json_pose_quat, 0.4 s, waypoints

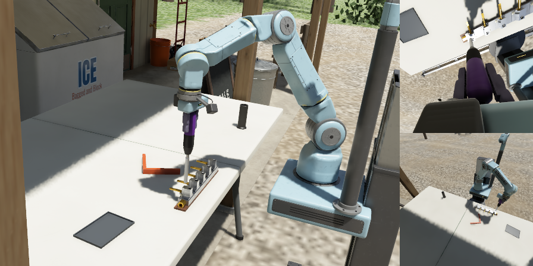R 424 381 262, 0 0 -100, -19 -98 0, 32. Base. Camera -20 1524 720, 31 -88 -36, -93 -36 9
{"arm": {"position": [0.424, 0.381, 0.262], "rotation": [0.002, 0.995, -0.098, 0.001], "gripper": 0.032}, "base": [0.000, 0.000, 0.000]}

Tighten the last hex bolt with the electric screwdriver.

{"arm": {"position": [0.430, 0.393, 0.238], "rotation": [0.001, 0.995, -0.098, 0.002], "gripper": 0.000}}
